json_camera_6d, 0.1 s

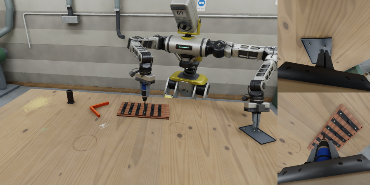R 35 6 1170, 0 91 40, -70 -29 65, 32. L 620 172 1082, 1 100 7, 100 -1 3, 3. Base. Camera 623, 1 -91 -40
{"right": {"position": [0.035, 0.006, 1.170], "rotation": [-0.716, 0.281, -0.639, -0.698, -0.291, 0.654], "gripper": 0.032}, "left": {"position": [0.620, 0.172, 1.082], "rotation": [-0.026, -0.068, 0.997, 1.000, -0.010, 0.025], "gripper": 0.003}, "base": [0.000, 0.000, 0.000]}

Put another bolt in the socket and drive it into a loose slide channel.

{"right": {"position": [0.035, 0.007, 1.170], "rotation": [-0.716, 0.281, -0.639, -0.698, -0.291, 0.654], "gripper": 0.022}, "left": {"position": [0.620, 0.173, 1.083], "rotation": [-0.018, -0.069, 0.997, 1.000, -0.007, 0.017], "gripper": 0.007}, "base": [0.000, 0.000, 0.000]}
